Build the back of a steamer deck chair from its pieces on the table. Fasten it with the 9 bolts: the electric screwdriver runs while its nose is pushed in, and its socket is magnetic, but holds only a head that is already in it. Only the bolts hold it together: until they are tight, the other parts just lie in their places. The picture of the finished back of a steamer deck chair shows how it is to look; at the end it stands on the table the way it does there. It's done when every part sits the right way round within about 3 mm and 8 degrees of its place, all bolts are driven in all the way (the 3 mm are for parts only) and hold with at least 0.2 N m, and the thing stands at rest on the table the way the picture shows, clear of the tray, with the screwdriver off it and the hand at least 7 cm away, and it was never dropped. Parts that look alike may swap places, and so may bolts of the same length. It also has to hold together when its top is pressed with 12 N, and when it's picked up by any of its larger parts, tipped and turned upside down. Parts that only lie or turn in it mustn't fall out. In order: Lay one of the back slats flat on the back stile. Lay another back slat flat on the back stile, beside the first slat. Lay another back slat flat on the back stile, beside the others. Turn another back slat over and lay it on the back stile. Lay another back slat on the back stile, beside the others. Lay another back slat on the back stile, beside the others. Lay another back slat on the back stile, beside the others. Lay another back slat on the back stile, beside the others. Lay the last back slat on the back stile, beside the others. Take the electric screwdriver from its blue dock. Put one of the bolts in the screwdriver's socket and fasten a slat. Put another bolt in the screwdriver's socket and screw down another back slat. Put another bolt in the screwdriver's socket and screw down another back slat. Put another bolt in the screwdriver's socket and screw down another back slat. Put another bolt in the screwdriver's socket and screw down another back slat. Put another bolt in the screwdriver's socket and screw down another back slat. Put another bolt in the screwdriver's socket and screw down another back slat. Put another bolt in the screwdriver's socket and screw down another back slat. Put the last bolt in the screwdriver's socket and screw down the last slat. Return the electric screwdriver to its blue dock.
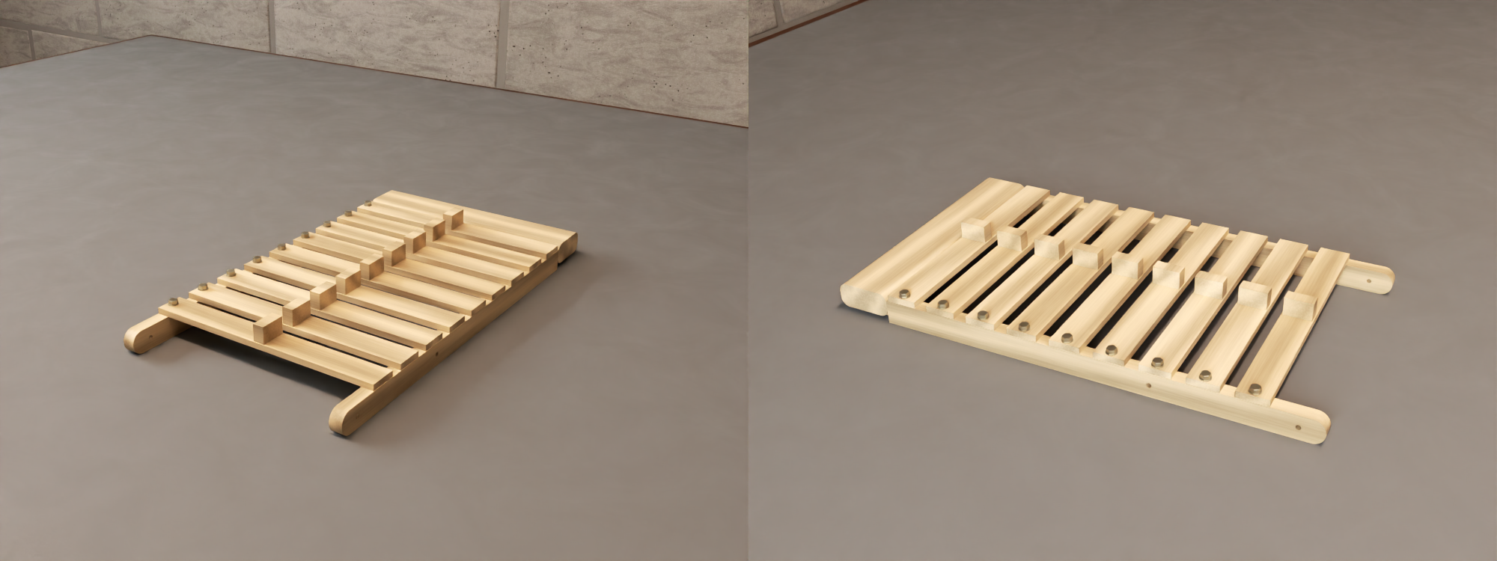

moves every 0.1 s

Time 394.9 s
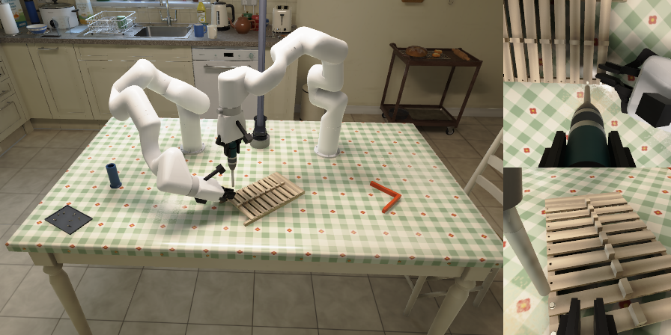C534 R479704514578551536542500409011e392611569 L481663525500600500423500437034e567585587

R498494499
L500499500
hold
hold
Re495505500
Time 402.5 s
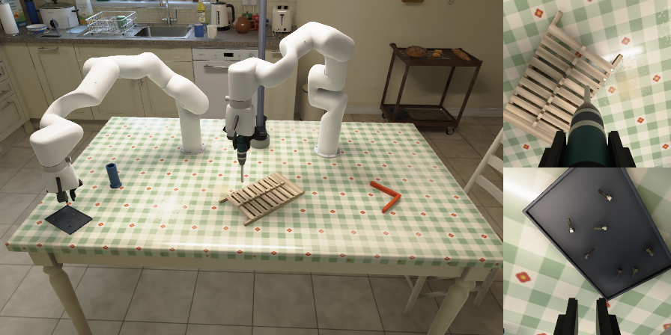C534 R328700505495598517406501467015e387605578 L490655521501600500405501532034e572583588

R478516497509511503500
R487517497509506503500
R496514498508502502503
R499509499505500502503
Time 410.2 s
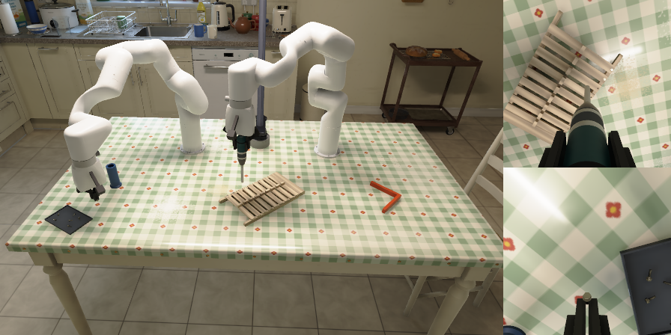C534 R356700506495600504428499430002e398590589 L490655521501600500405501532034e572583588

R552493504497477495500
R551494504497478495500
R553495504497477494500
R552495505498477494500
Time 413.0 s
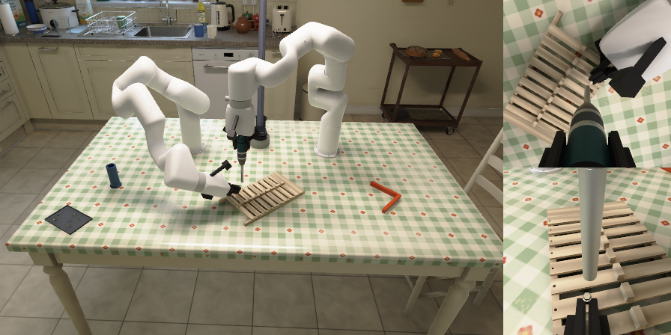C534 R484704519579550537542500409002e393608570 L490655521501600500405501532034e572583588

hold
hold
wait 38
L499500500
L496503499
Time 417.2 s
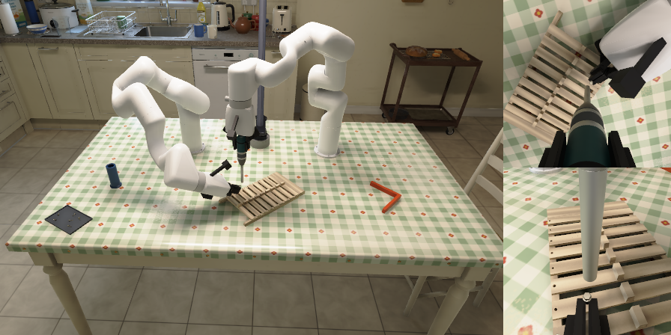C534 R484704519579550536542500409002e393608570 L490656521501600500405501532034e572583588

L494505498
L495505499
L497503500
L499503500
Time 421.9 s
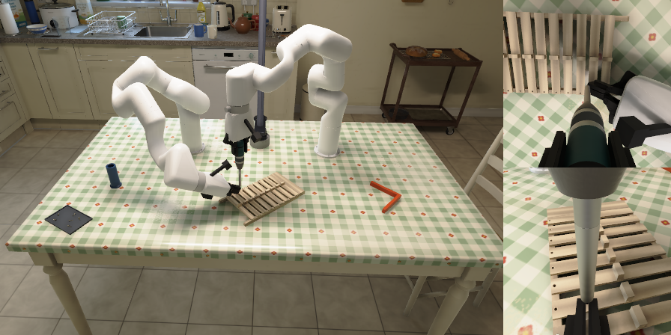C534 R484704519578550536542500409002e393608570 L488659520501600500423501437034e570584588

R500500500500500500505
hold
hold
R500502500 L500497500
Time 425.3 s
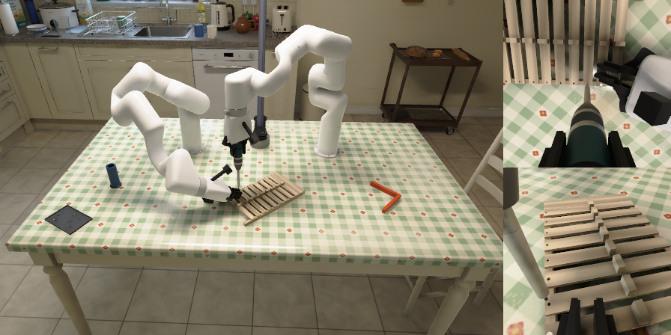C534 R485708519579550537542500409011e390614567 L486667529501600500423501437034e571583591

hold
hold
hold
hold
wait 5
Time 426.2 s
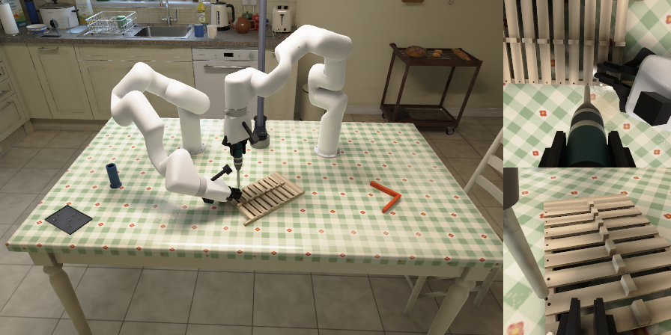C534 R485708519579550537542500409011e390614567 L486667529501600500423501437034e571583591

hold
hold
hold
hold
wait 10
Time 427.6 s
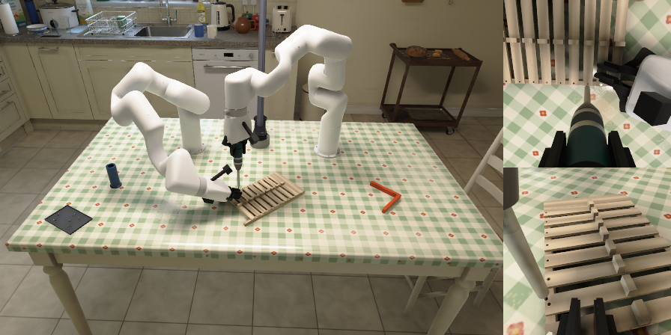C534 R485708519579550537542500409011e390614567 L486667529501600500423501437034e571583591

hold
hold
hold
L499501499
L498503499500500499500
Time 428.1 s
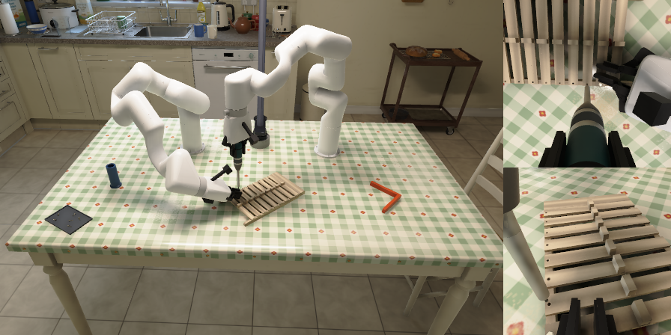C534 R485708519579550537542500409011e390614567 L486667529501600500423501437034e570583591

L499504500
L499502500
L500501500
L500501500
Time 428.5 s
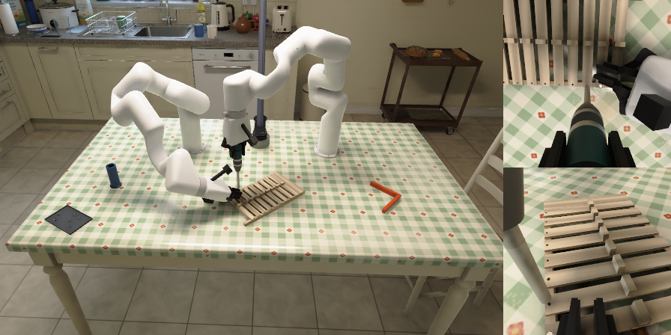C534 R485708519579550537542500409011e390614567 L486669529502600500423501437034e570583590

L500502500
L500501500
L500501500
L500501500
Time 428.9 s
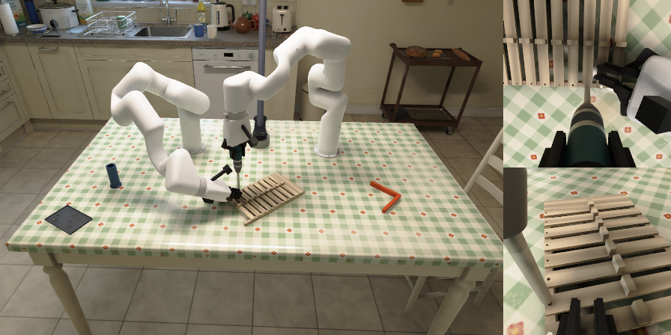C534 R485708519579550537542500409011e390614567 L486669529502600500423501437034e569583590

hold
hold
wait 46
L500500500
L500501500
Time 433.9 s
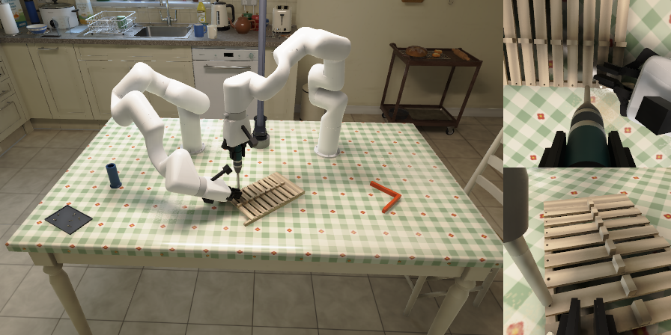C534 R485708519579550537542500409011e390614567 L486670529502600500423501437034e569584590

L500502500
L500502500
L500502500
L500502500
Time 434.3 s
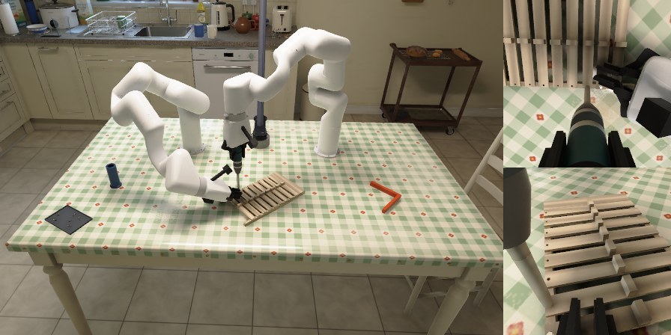C534 R485708519579550537542500409011e390614567 L486671529501600500423501437034e569584590

L500502500
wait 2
L501502501
hold
L502502501
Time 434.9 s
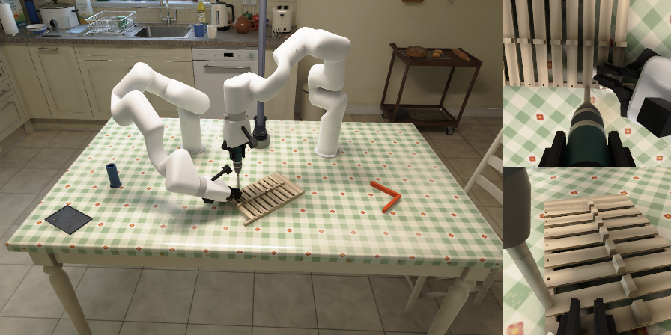C534 R485708519579550537542500409011e390614567 L486671529501600500423501437034e569584590

L502501501
L502501502
hold
hold
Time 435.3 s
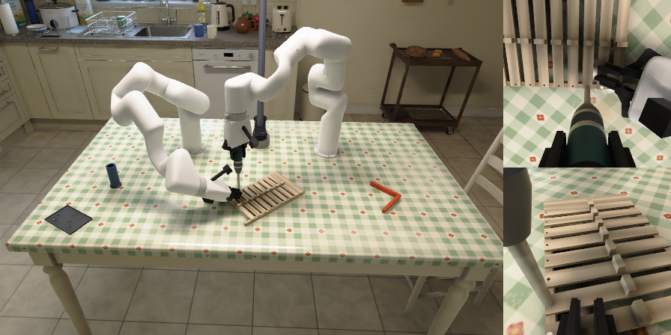C534 R485708519579550537542500409011e390614567 L486671529501600500423500437034e570583590

hold
L500501500
L499501499
hold
hold
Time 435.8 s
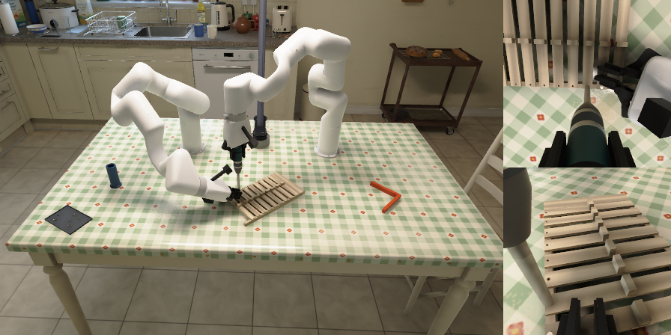C534 R485708518579550537542500409011e390614567 L486671529502600500423501437034e569584590

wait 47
L500502500
L500503500
hold
L500503500
L500504500
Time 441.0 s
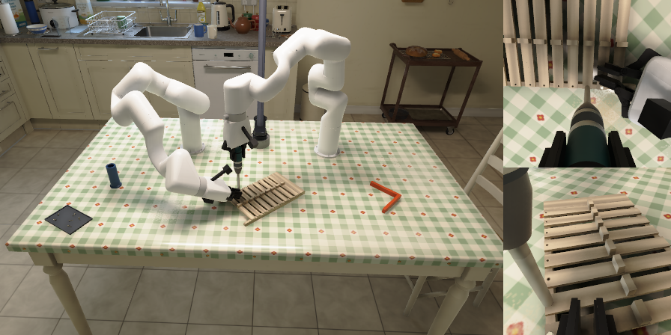C534 R485708518579550537542500409011e390614567 L486671529502600500423501437034e569584590

hold
hold
hold
L500504500
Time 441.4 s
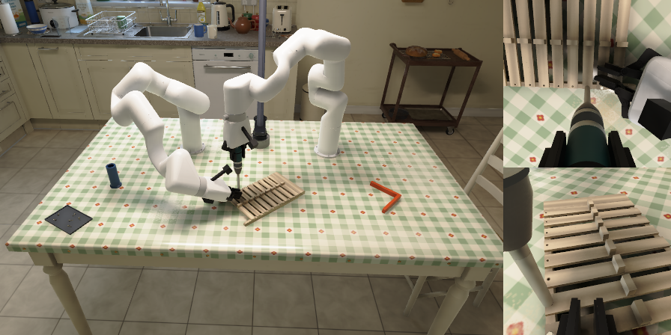C534 R485708518579550537542500409011e390614567 L486671529502600500423501437034e569584589

hold
hold
hold
L500504500
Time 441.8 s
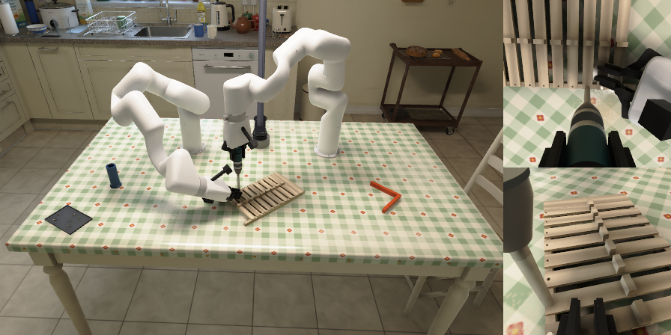C534 R485708518579550537542500409011e390614567 L486671529502600500423502437034e569584589

hold
hold
hold
L500504500
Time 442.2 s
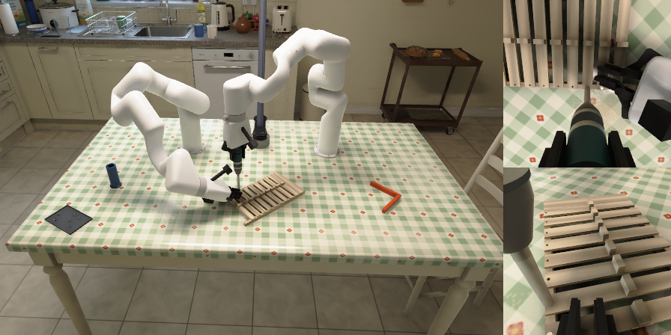C534 R485708518579550537542500409011e390614567 L486672529502600500423502437034e569584589

hold
hold
hold
L500504500
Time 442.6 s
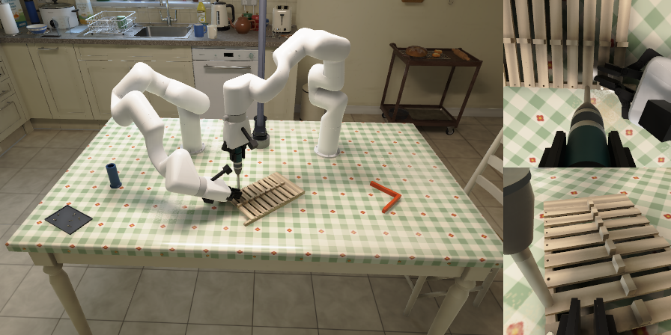C534 R485708518579550537542500409011e390614567 L486672529502600500423502437034e569584589

hold
hold
hold
L500504500
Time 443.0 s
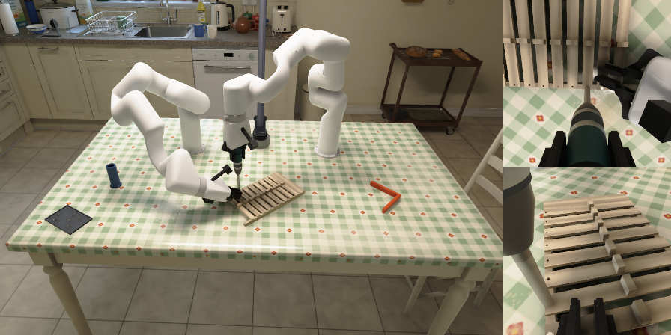C534 R485708518579550537542500409011e390614567 L486672529502600500423502437034e569584589

hold
hold
hold
hold
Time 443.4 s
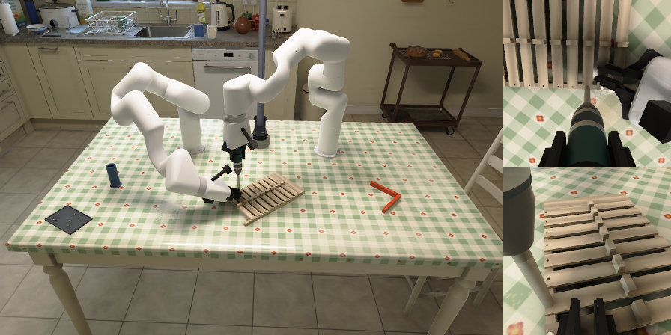C534 R485708518579550537542500409011e390614567 L486672529502600500423502437034e569584589

L500504500
hold
hold
hold
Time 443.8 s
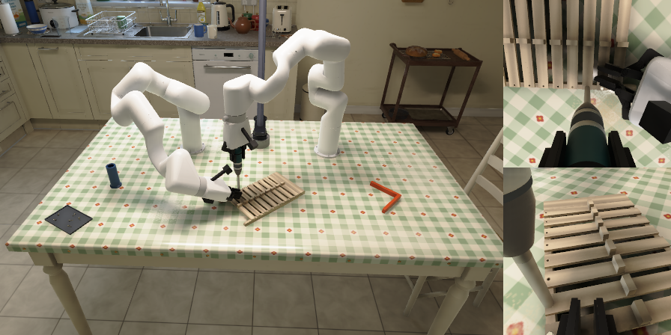C534 R485708518579550537542500409011e390614567 L486672529502600500423502437034e569584589

hold
L500504500
hold
hold
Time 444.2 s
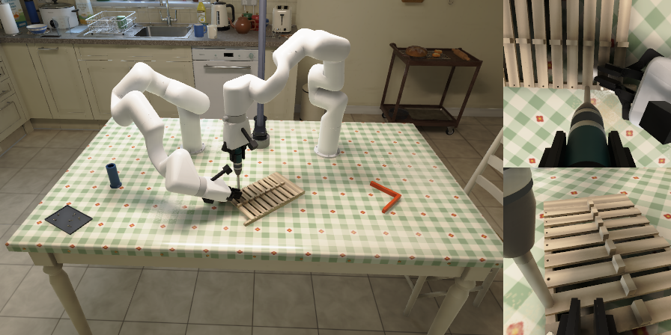C534 R485708518579550537542500409011e390614567 L486672529502600500423502437034e569584589

hold
hold
hold
hold
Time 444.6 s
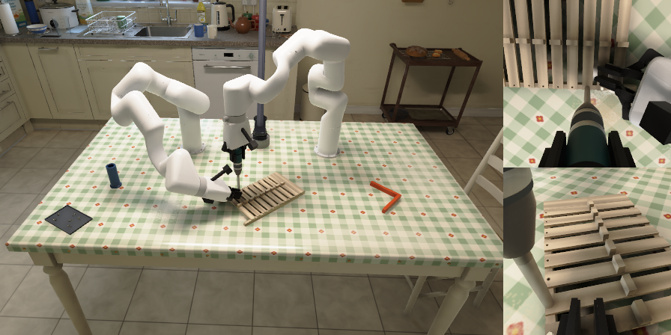C534 R485708518579550537542500409011e390614567 L486672529502600500423502437034e569584589

hold
hold
hold
hold
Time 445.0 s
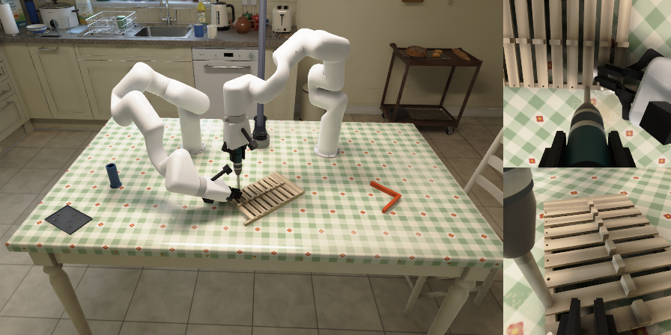C534 R485708518579550537542500409011e390614567 L486672529502600500423502437034e569584589

hold
L500504500
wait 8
L500503500
L500500500
L500496500
L500494500
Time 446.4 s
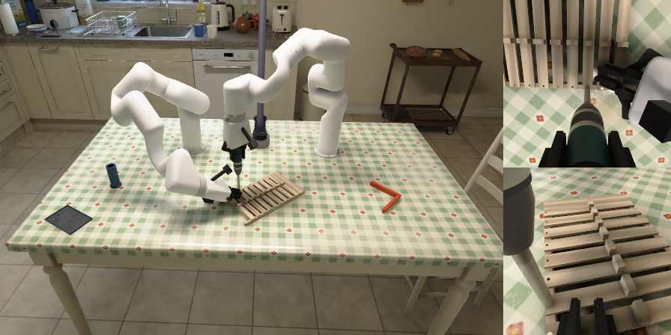C534 R485708518579550537542500409011e390614567 L486672529502600500423502437034e569584589

L500492500
L499489500
L499488500
L500489500
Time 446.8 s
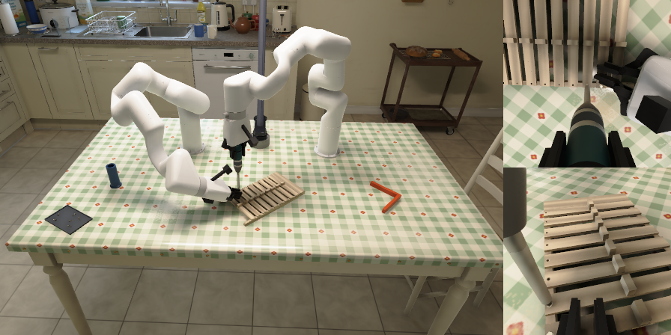C534 R485708518579550537542500409011e390614567 L486669529502600500423501437034e570583590

L500488500
R499499501 L499486499
R499495500 L500488500
R498489499 L500491500
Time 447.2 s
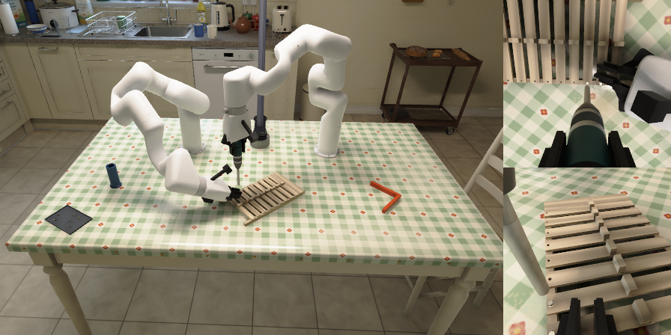C534 R485708519579550537542500409011e390613568 L486664529502600500423502437034e570583591

R498485499
R497490499 L500499500
hold
hold
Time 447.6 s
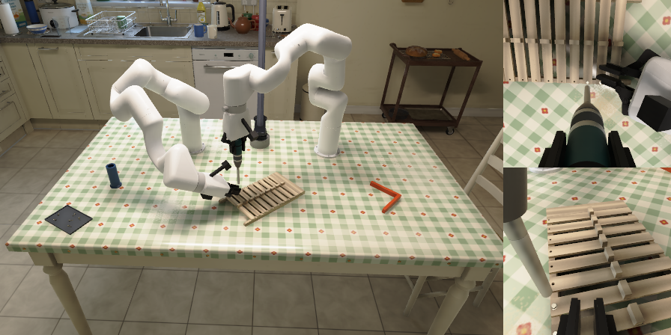C534 R484703518578550536542500409011e390611570 L486663529502600500423501437034e570583591

hold
Re494506500
hold
hold
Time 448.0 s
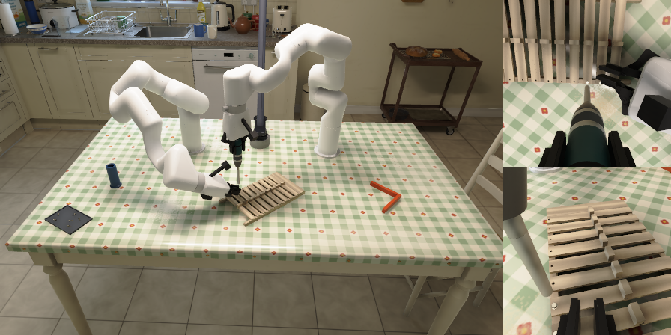C534 R484704518578550537542500409011e389612570 L486663529502600500423501437034e570583591

hold
hold
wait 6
R497498498 L500497500
R492494496 L500495500
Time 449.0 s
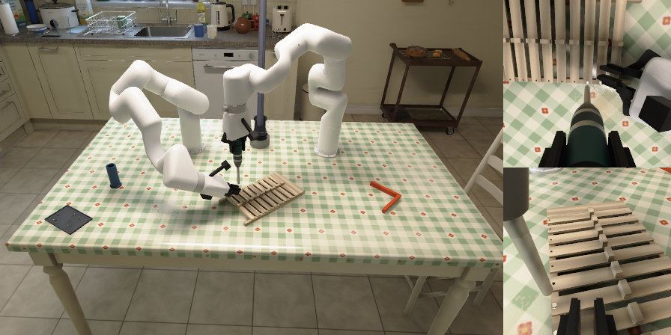C534 R483703518579550537542500409011e389612570 L486663529502600500423501437034e570583591

R483490491499501502500 L500491500
R474487488498502505500 L500487500
R463486485495505511500 L500483500
R456489486493508517500 L500481500
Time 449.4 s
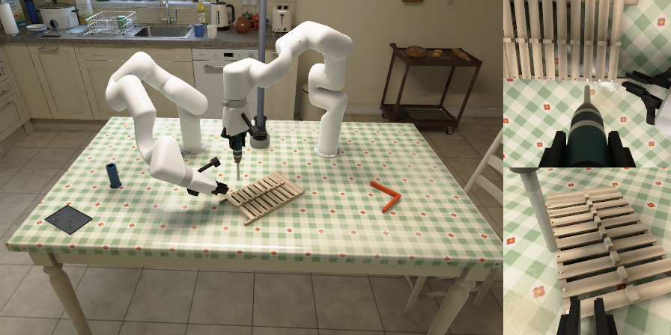C534 R470698513574561529537500407011e389605576 L486657529502600500423501437034e571583591

R454491487491511523500 L500483500500501500500
R450494487491514528500 L501483500500502500500
R451494487492514530500 L502485499500507500500
R450495487494514530500 L504488498500514500500
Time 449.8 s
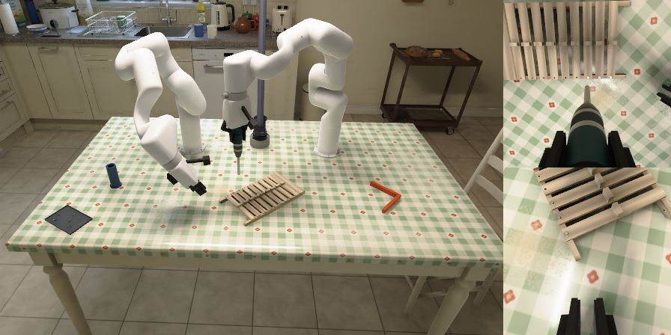C534 R449695508547588509518500402011e402588590 L487651529501600500418501443034e572582592

R449493486496516529500 L507492497500522500500
R450494489498519527500 L510496496500529500500
R454496490499523521500 L511498495500533501500
R460499492501527514500 L511499495500534501500
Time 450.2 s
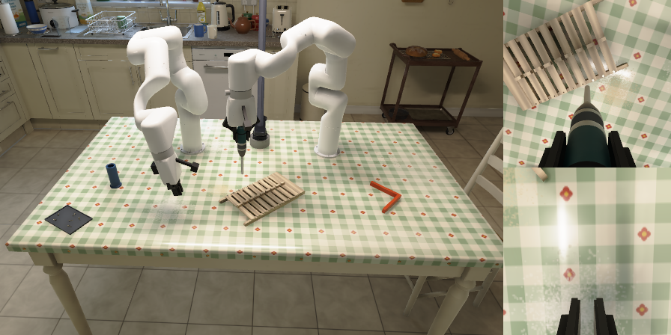C534 R429693503516599498487501401011e415581597 L491650527501600500401501483034e574581593

R462502492502531509500 L511499495500534500500
R466501491501533506500 L511502496500532500500
R465503492502535505500 L509506497500527500500
R464503492502535504500 L506508496500519500500
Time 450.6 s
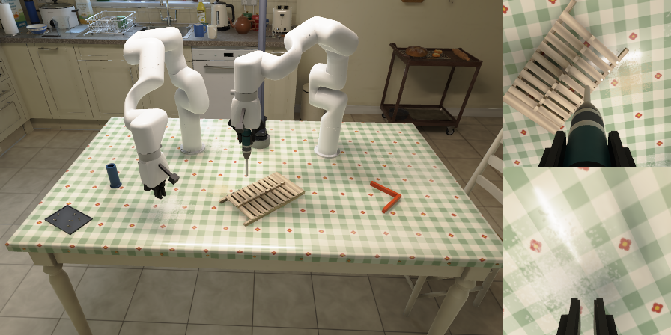C534 R414694500506600496441501419011e414582596 L495651525500600499403501526034e576580594

R465504492502534503500 L503510498501511500500
R465505491502535502500 L501510499500505500500
R466505491503535502500 L500506500
R465504492503534502500
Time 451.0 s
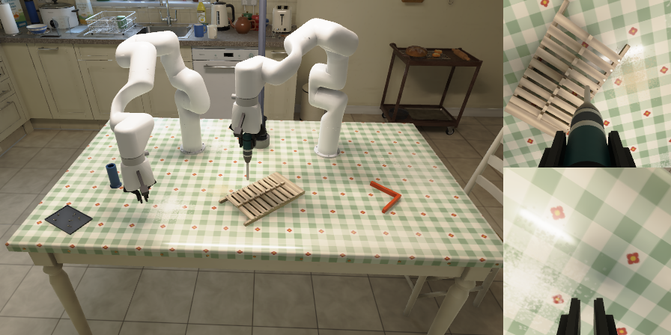C534 R398696497502600498409501459011e411585591 L495655525501600500405501532034e576581593

R466503491503534502500
R467503491504535501500
R467503491504535501500
R466503492503534501500
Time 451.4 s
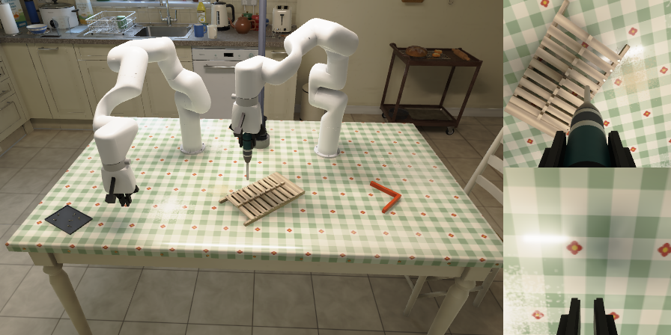C534 R384697493501600503400500509011e407589585 L495655525501600499405501532034e576580594

R467503492503534500500
R466504493503534499500e485515487
R468503492503533498500
R466503492503534498500
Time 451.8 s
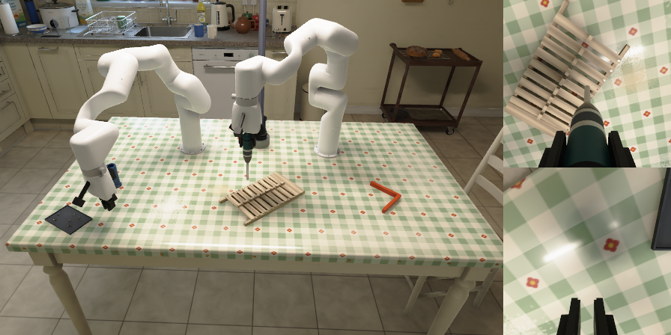C534 R369698490505600507418500557011e401595579 L495655525500600499405501532034e576580594

R467502491503535498500
R468503492503534498504
R469503492502533498500
R468502491501534497500
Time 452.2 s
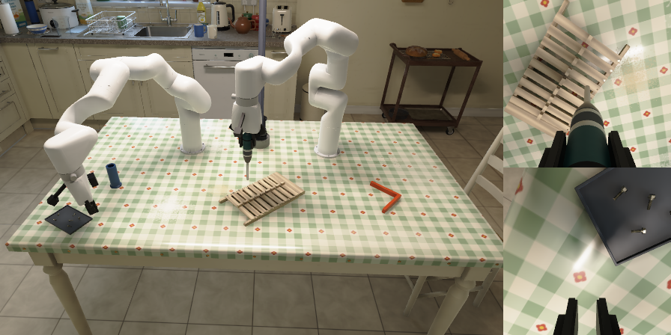C534 R356699487512599506456500590015e396602574 L495655525501600499405501532034e576580594

R466503490501535497497
R466504491501534497500
R470506491500531496500
R471508493499528494500
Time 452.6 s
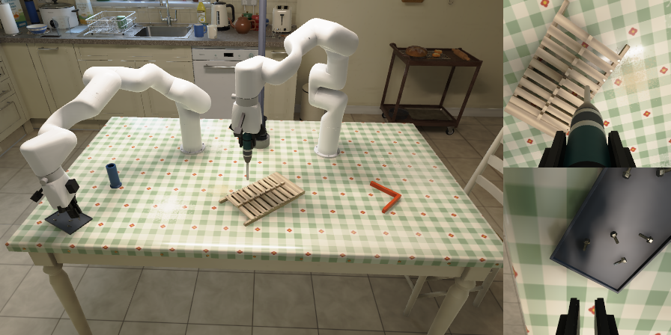C534 R342701483519598499504500600012e390612569 L495655525500600499405501532034e576580594

R478513496499521492500
R486516497499513491500
R495515498498506492500
R497511500498502494500
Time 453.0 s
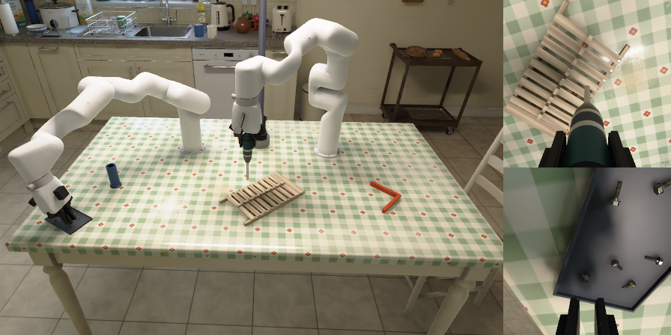C534 R337708483530595494521500598012e383622568 L495655525501600500405501532034e576580594

R499505500
R500502500500500499500
hold
hold
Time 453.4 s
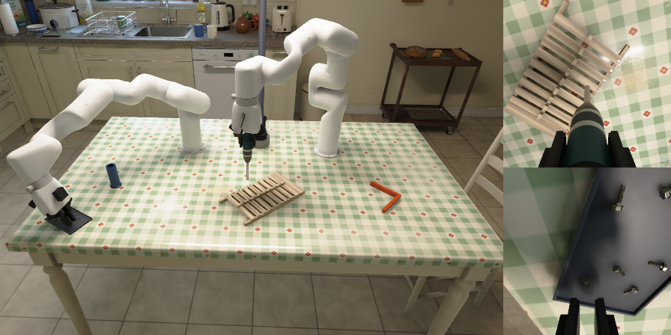C534 R336709483532595493521500598012e382625568 L495655525501600500405501532034e576580594

hold
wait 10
R500501500500500500503
R501504500
R501506500
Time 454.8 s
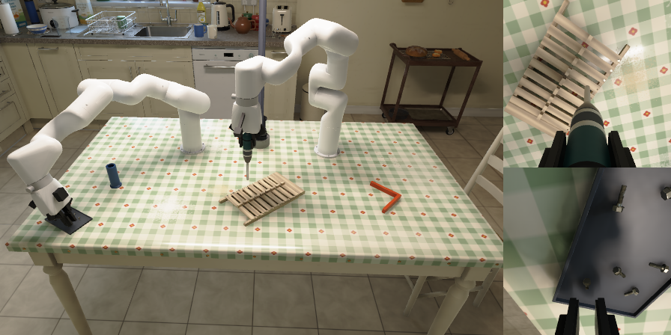C534 R337709483532595493521500598016e382625568 L495655525501600500405501532034e576580594

R501507500500500500497
R500505499
R500505499
R500504500
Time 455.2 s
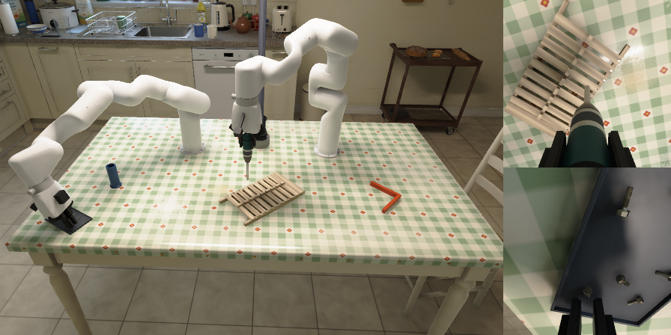C534 R337712482531595493521500598010e382626568 L495655525501600500405501532034e576580594

R500503500
R500502500
R500503500
hold
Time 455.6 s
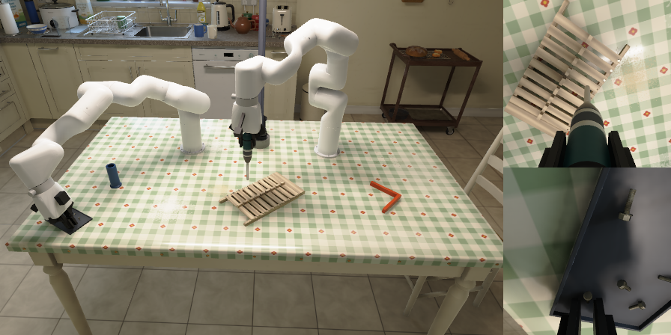C534 R337713482531595493521500598010e381626567 L495655525501600500405501532034e576580594

R500502500
hold
R500502501
hold
R500500500
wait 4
R500500500500500500495
